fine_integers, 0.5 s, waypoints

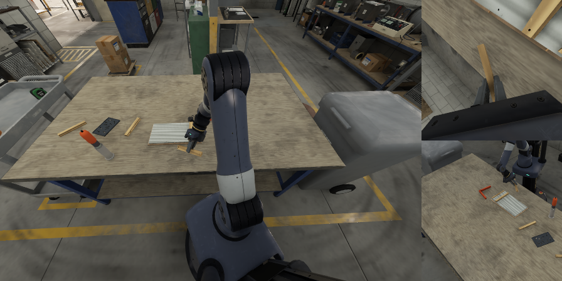R 426 50 69, -22 53 -82, 37 -73 -58, 13. Base. Camera 9 122 688, 55 -25 -80, -42 -91 0
42594,5035,6914,-24671,-5650,1325,1283,0,0,0

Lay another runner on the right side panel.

42724,5012,8260,-23853,-132,5952,4,-10,-21,0
